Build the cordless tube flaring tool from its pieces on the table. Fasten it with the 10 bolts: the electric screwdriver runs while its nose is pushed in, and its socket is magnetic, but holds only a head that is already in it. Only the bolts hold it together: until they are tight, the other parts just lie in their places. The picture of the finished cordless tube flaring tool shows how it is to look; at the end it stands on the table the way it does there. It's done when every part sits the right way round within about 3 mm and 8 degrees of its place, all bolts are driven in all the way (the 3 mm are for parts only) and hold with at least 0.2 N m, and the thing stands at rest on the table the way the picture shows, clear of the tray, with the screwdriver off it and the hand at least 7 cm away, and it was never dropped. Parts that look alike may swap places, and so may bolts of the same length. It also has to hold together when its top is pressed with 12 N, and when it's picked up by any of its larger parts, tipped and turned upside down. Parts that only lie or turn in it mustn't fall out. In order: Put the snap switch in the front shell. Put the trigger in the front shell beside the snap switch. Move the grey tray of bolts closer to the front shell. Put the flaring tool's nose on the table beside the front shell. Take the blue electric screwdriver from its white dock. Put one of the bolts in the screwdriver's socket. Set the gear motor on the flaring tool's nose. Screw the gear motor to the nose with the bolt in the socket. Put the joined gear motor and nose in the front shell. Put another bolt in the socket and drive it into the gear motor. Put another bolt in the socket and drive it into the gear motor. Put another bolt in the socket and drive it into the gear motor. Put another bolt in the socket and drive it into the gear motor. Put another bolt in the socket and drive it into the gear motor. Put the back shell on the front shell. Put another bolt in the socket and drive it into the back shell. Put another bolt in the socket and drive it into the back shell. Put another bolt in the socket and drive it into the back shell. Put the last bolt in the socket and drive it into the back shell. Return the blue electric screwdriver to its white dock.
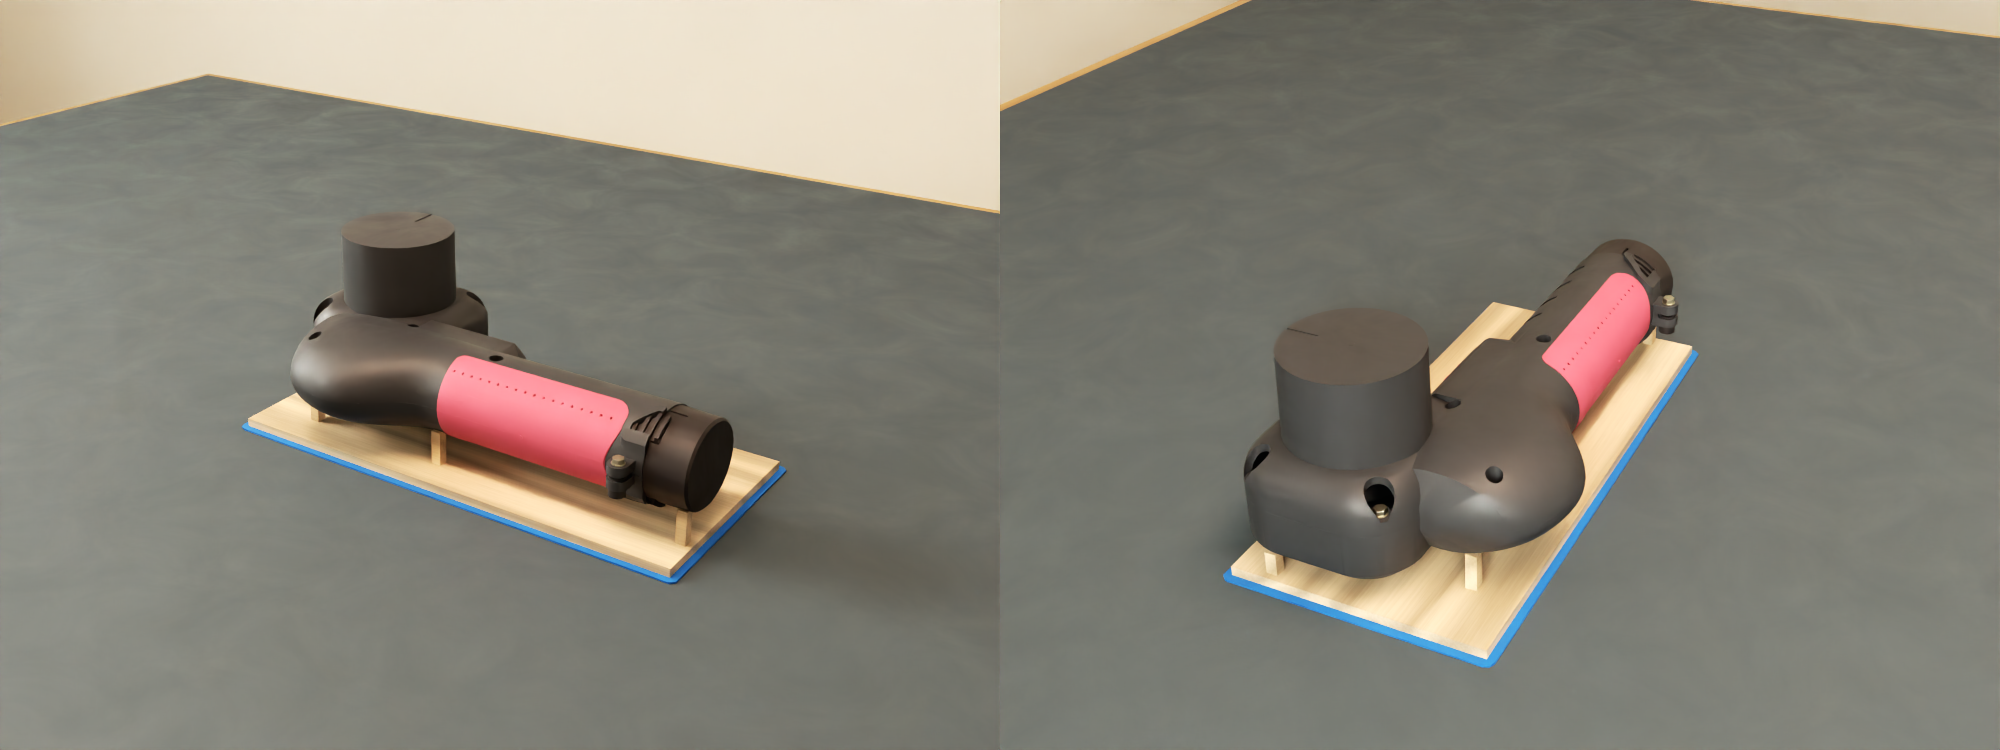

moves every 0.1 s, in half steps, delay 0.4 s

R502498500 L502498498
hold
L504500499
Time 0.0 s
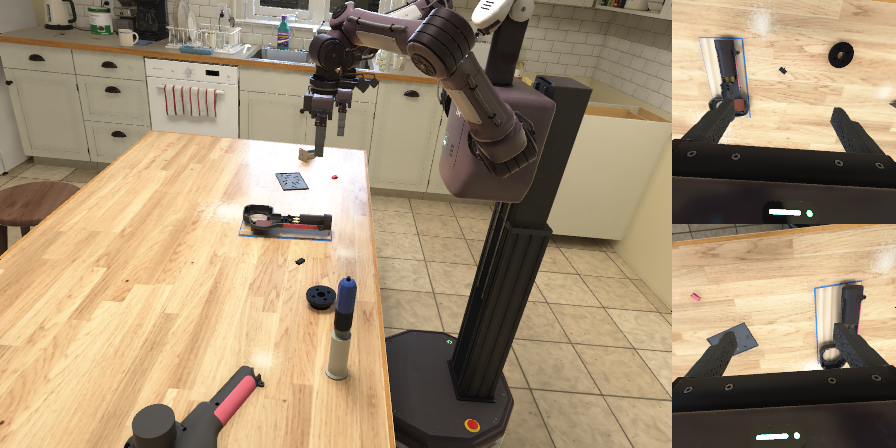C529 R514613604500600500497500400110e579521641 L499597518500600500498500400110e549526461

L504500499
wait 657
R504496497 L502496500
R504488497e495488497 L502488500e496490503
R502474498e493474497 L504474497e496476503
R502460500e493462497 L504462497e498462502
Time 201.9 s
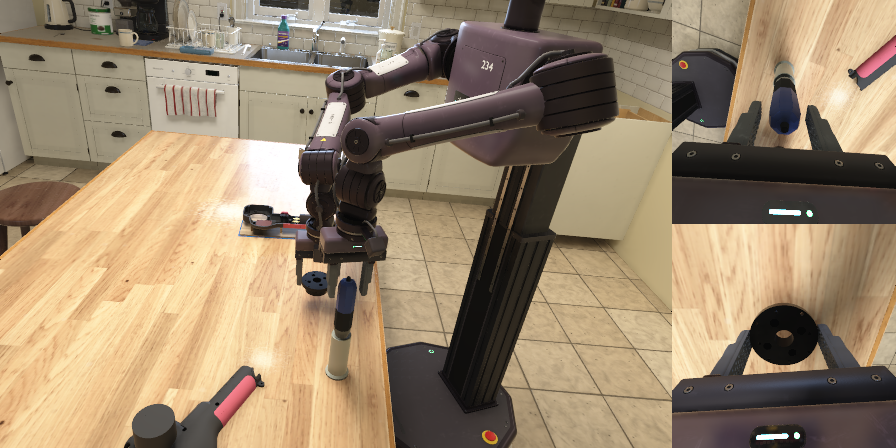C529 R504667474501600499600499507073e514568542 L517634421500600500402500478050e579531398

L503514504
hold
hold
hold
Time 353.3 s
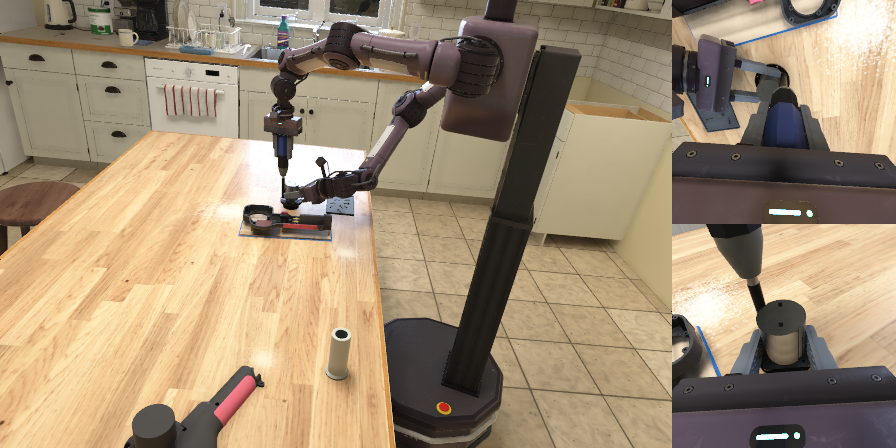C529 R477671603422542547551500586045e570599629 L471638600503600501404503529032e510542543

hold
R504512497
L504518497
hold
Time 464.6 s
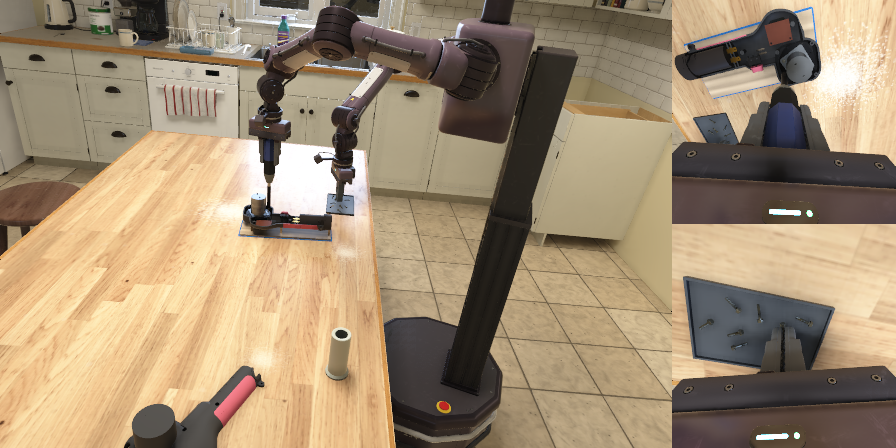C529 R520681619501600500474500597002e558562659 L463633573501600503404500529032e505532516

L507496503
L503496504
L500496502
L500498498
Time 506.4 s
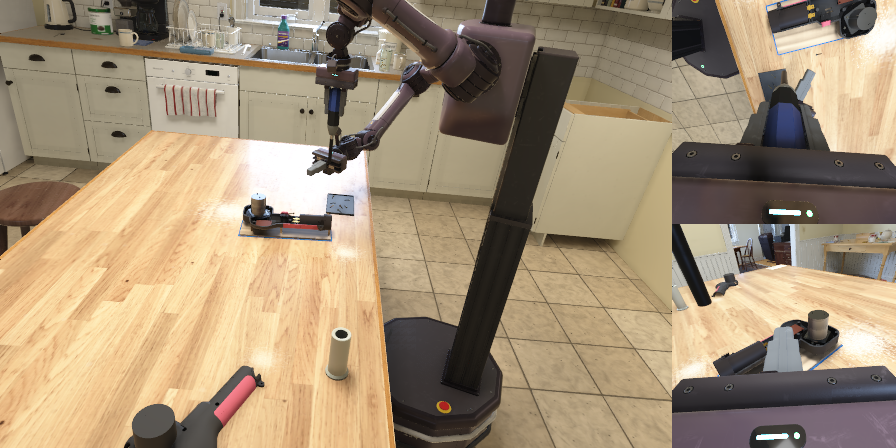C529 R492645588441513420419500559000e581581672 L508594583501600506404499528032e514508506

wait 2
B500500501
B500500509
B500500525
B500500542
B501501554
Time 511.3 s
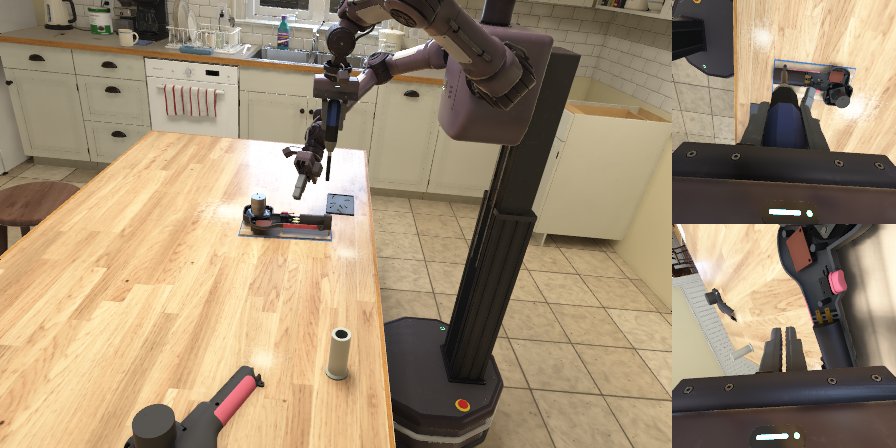C529 R484654560478564426534576556004e546573661 L506594545499600505400499494032e537508475

R495510531514574443500
R495512531515576447500
R495512531516578451500
R495512531516582454503
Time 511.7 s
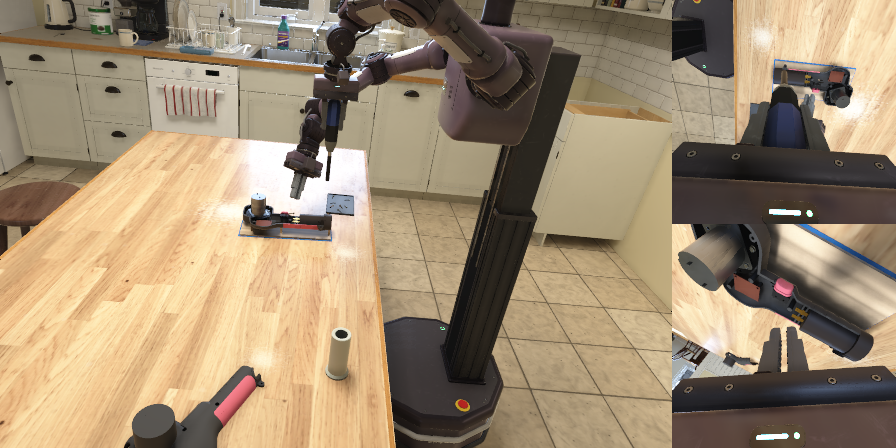C529 R483657567483580442587539528006e544574659 L506594545499600505400499494032e537508475

R497512531517584460500e479504461
R497510531520584464500
R496508533521586468500
R495508531522588474500
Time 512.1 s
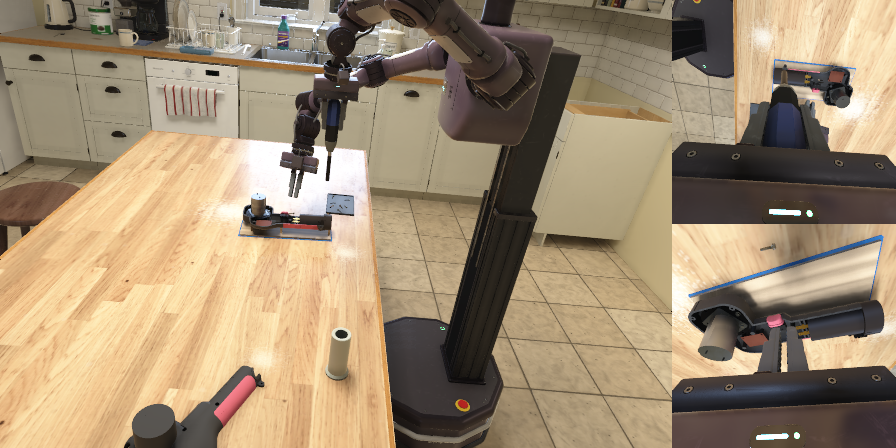C529 R481660575488591460596501473006e541575653 L506594545499600505400499494032e537508475

R495510531525588479500
R497518529523582484500
R500540522518564489500
R502554514513542494500
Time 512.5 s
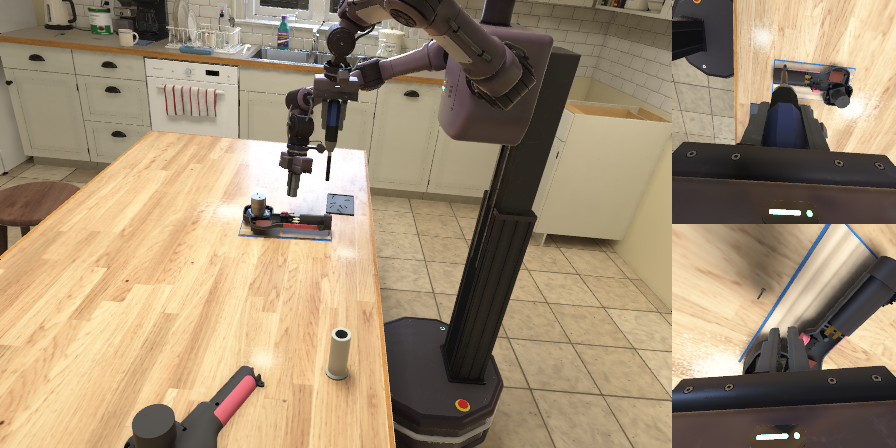C529 R480663582494598481557487419008e537576645 L506594545499600505400499494032e537508475

R503548508
R500532502502504502500
R502514500
hold
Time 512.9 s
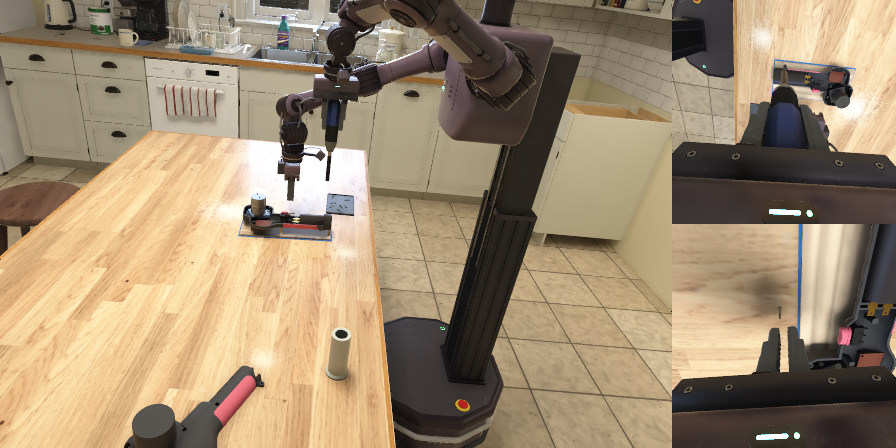C529 R479670587500600498505498400008e534579634 L506594544499600506400499494032e537508475

hold
R502498502
hold
hold
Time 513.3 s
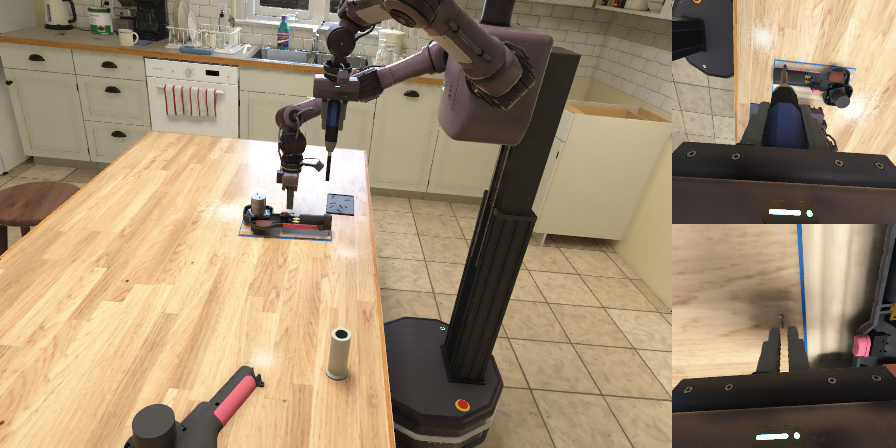C529 R478676588500600500501500400008e534582630 L506594545499600506400499494032e537508475

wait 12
R504508501
R502518502
R502522502
R502520502
R504518499
R504512499
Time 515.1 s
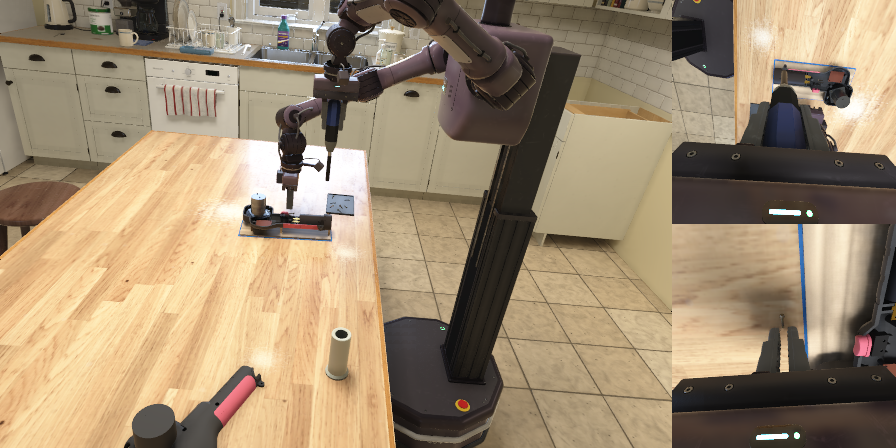C529 R478677588500600500501500400008e534582630 L506594545499600506400499494032e537508475

R504506501
R502502502
hold
hold
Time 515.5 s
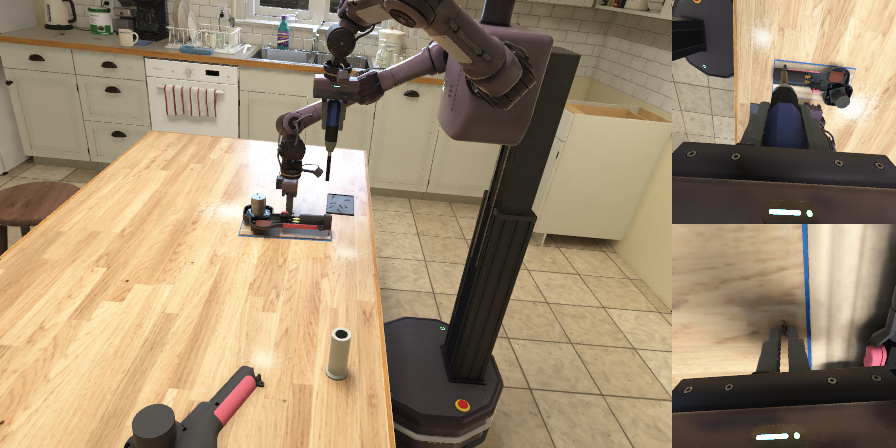C529 R478682588500600500501500400008e535583627 L506594544499600506400499494032e537508475

R502502502500500500492
hold
hold
hold
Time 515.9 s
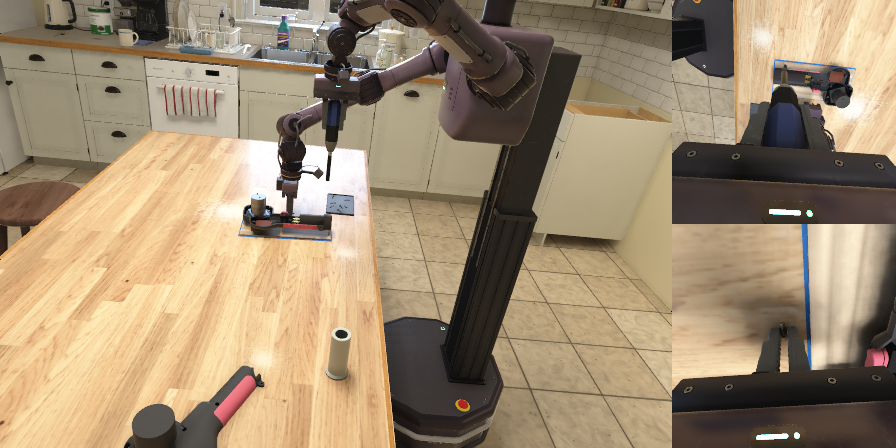C529 R478682588500600500501500400008e535584627 L506594544499600506400499494032e537508475

hold
hold
hold
hold
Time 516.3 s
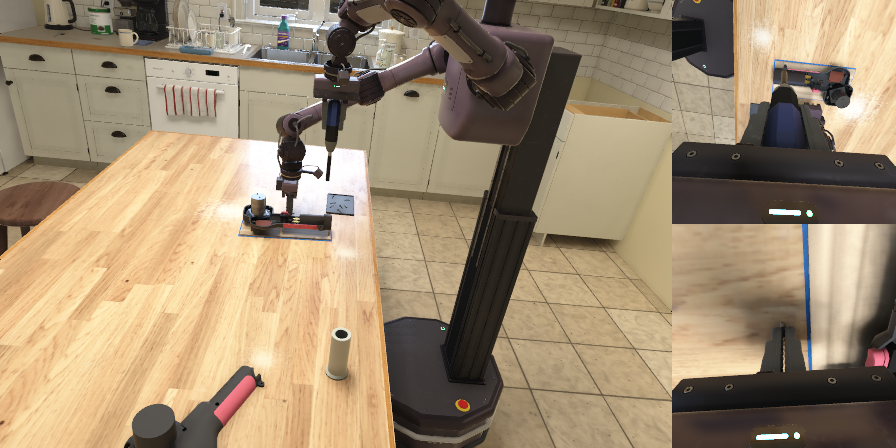C529 R478682588500600500501500400002e535584627 L506594544499600506400499494032e537508475

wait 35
R504494501
R504478501
R502462500
R502458500e490480512
R504466501
R502480502
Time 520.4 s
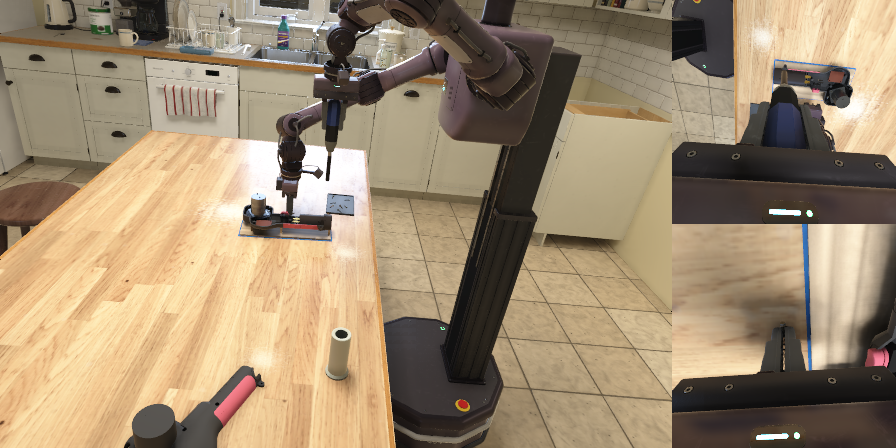C529 R478682588500600500501500400002e535584627 L506594544499600506400499494032e537508475

hold
hold
hold
hold
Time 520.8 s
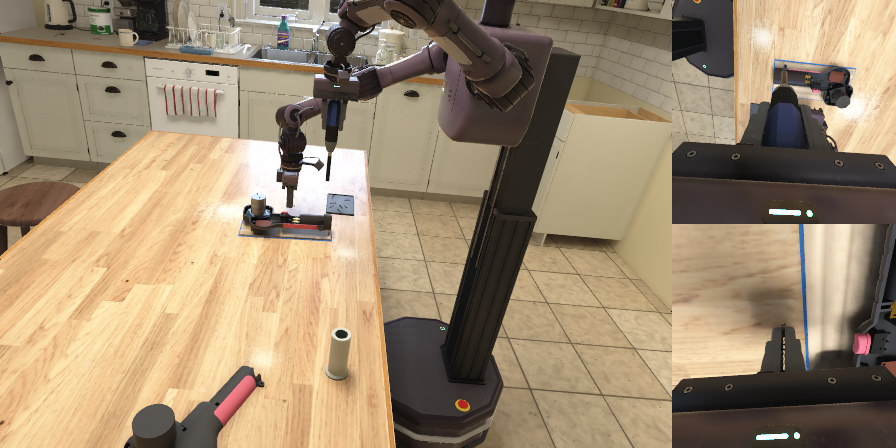C529 R478674588499600500501500400002e534581631 L506594545499600506400500494032e538508475

R504498501
hold
B500500494
B500500480
B500500463
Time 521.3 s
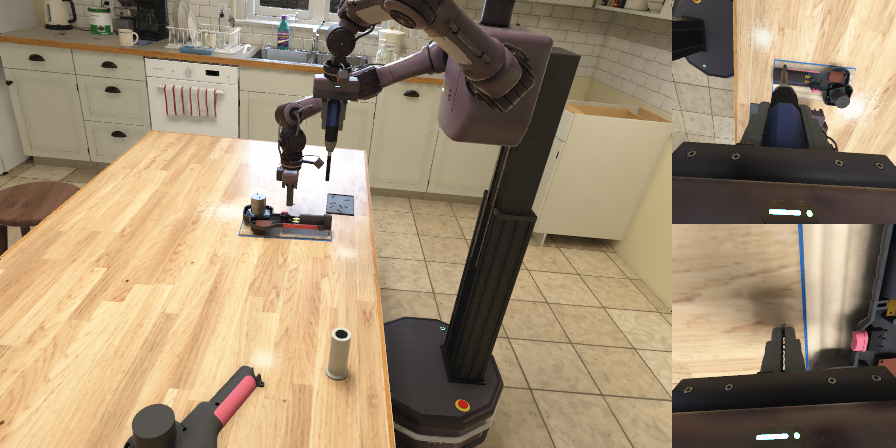C529 R478674588500600500501500400002e533580631 L506594544499600506400500494032e538508475

B500499449
B500499440
B500499436
B500499437
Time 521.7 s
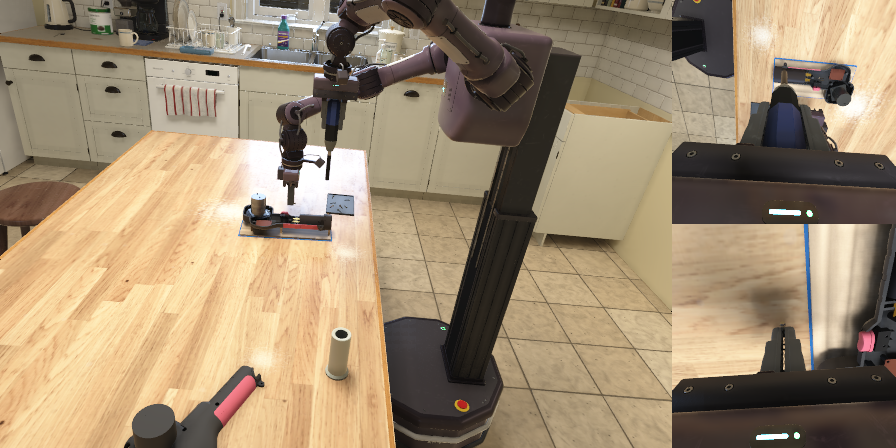C529 R479674591500600500498500400002e535580633 L506594547499600506400499497032e535508477

B500500444
B500500456
B500500472
B500500488
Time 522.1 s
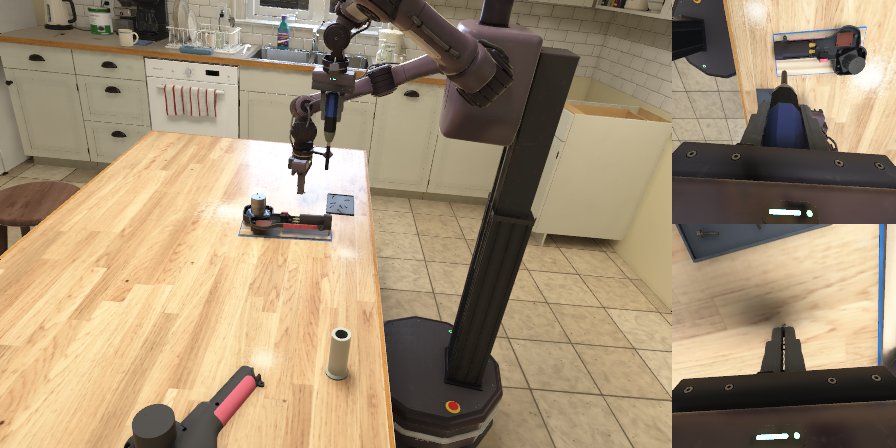C529 R487674616500600500481500402002e550580647 L505594567500600506401500515032e522508492

hold
hold
hold
hold
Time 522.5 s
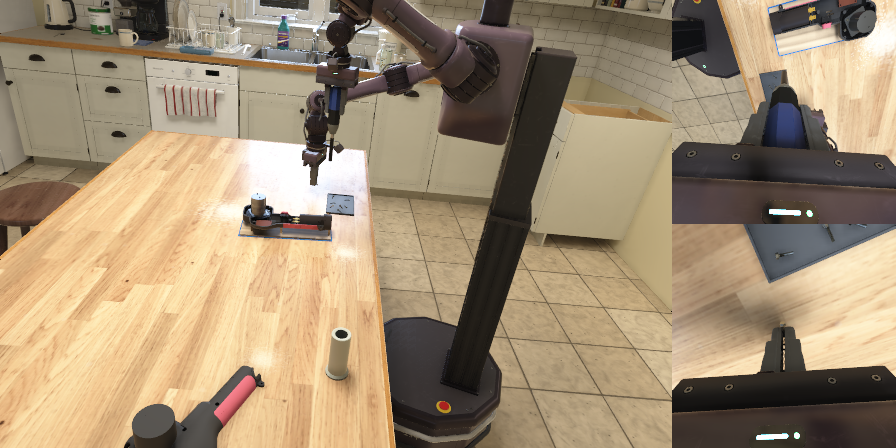C529 R496674633500600500467500406002e563580655 L508594583501600505404499528032e514508506

hold
hold
hold
hold
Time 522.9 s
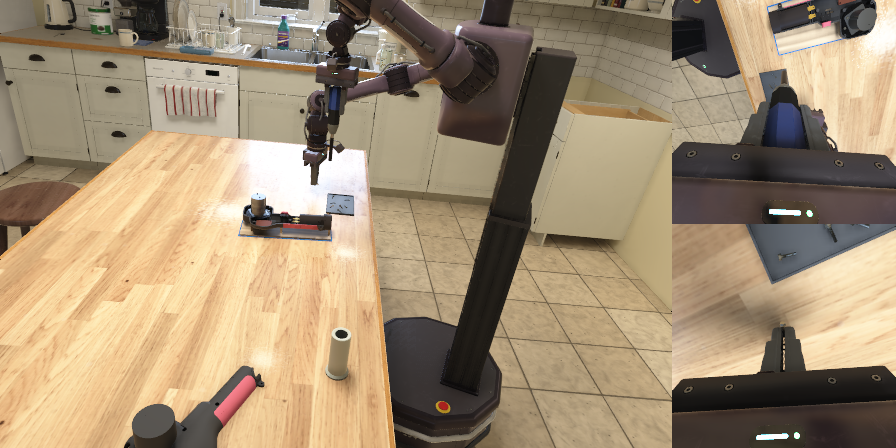C529 R496674633500600500467500406002e563580655 L508594582501600506404499528032e514508506

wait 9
R504498497498494502500 L502498498500506500500
R503496493495480505500 L495504497502520500500
R502494489491462508500 L489510496506540499500
R503494481486440515500 L481518495508562499500
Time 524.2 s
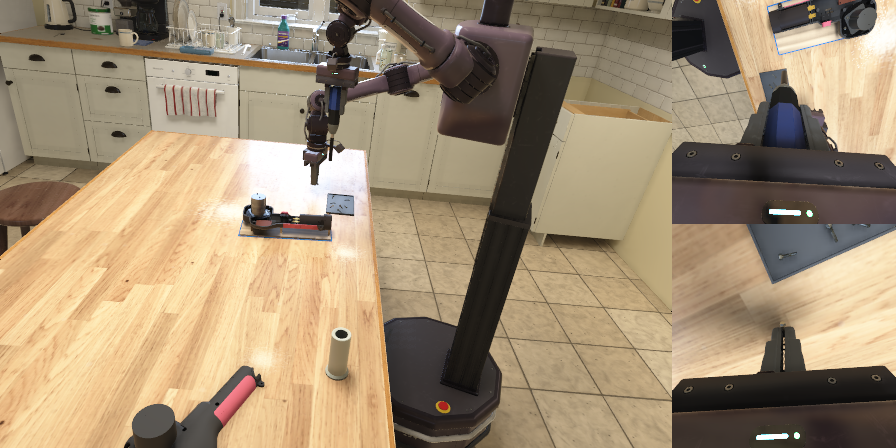C529 R496674633500600500467500406002e563580655 L508594583501600505404499529032e514508506

R502492475484424523500 L472524493510580498500e497508494
R501490473485416529500 L470526493512590498500
R503490473488412533500 L470528491514594501500
R503490471490412536500e526486532 L470528491519594503500e498504498
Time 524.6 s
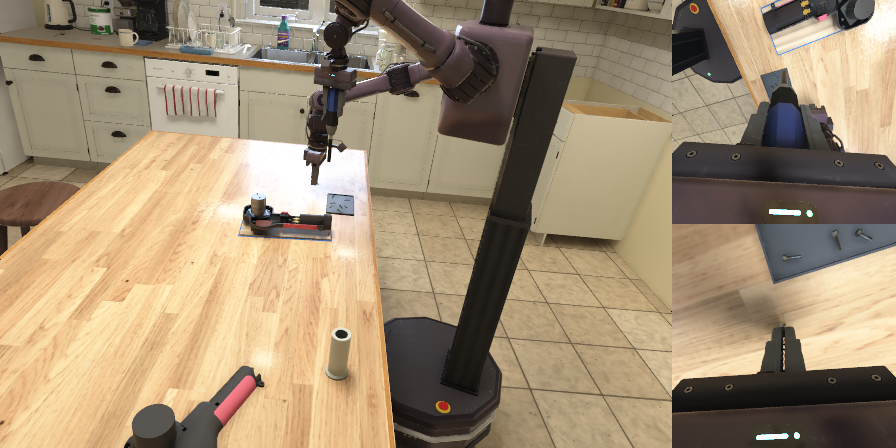C529 R496673632497600496482496402002e565580658 L506595582503600507410499544032e513509505

R503490471495414540500 L468528491521594502500
R501488473498416545500 L468526491521594504500
R503488473499418549500 L470530491521588506500e487526504
R503488473501420553500 L472532493521578506500e482538501
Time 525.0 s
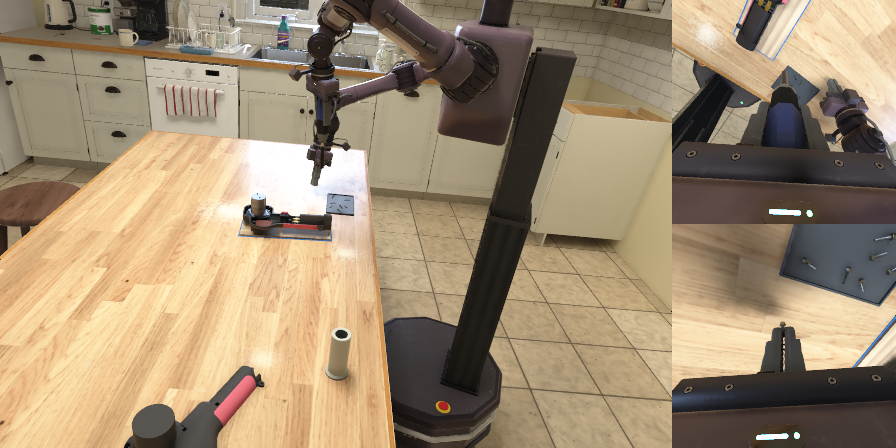C529 R496672626484596479545488412002e572579667 L499602581510599512456494590032e513511503

R503488473504424556500 L481534493517560505500
R503488473507426560500 L491532497509530505500
R504488475509428563500 L502524500
R504486475512432567500 L506510499
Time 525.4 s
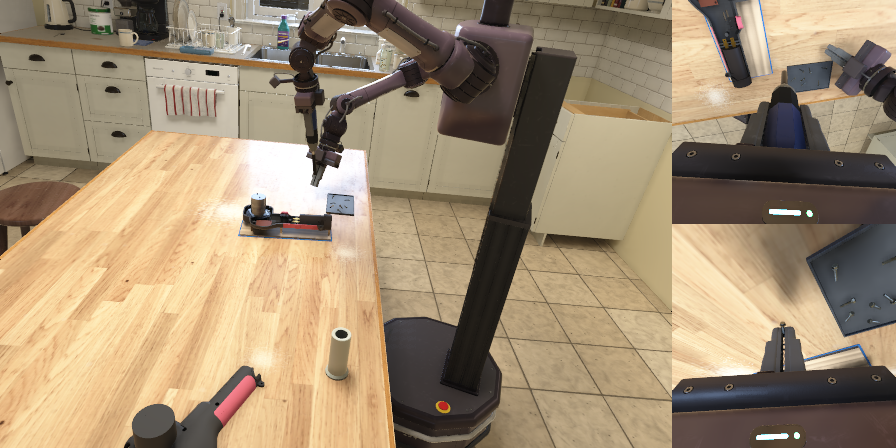C529 R496670620472588462590510458002e578577674 L492609579518597518525478594032e511514502

R504486475514436569500e505496505 L504500499500500500500
R504486475517440572500
R504486475519444574500
R504486475520448576500
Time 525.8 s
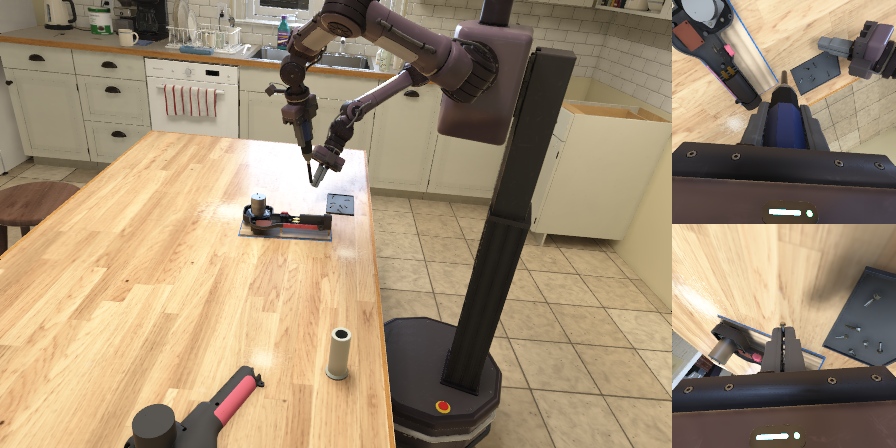C529 R496667614461575447584552513002e583576677 L489617578521596520550472582032e509519503

R504484475522452579500
R504484475525458583500
R504484475525462585500
R504484475525466585500e486522480
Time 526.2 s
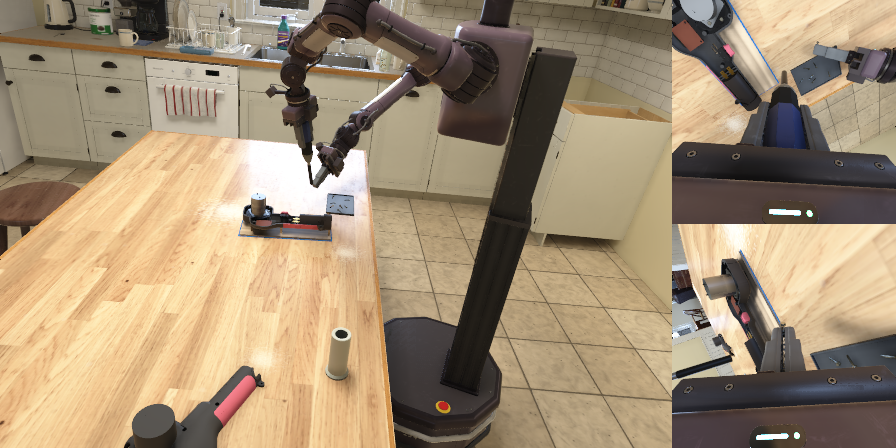C529 R497665608453559435531581550002e585575679 L489617579521596519550473582032e509519503

R506486477527470585500
R504484475528476586500
R499486470526482579500
R484492456518488558500
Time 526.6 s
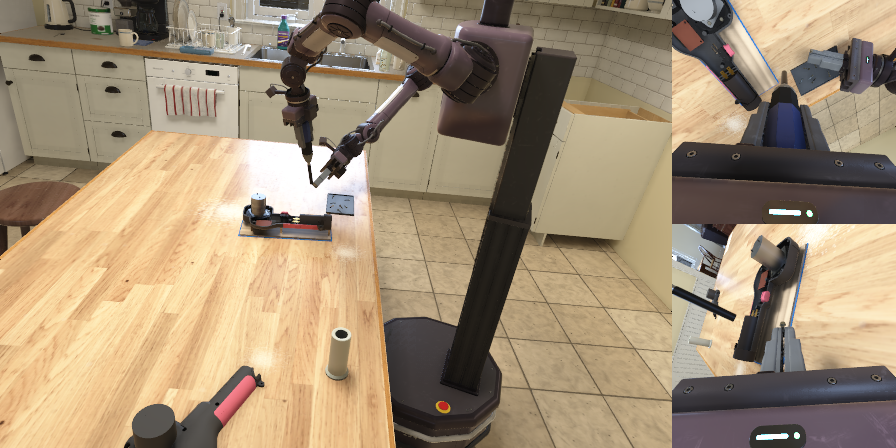C529 R497661603445539426462567564002e586579677 L489617579521596519550473582032e509519503

R472498448510494535500
R474504456
R481502473
R494500487502500500500
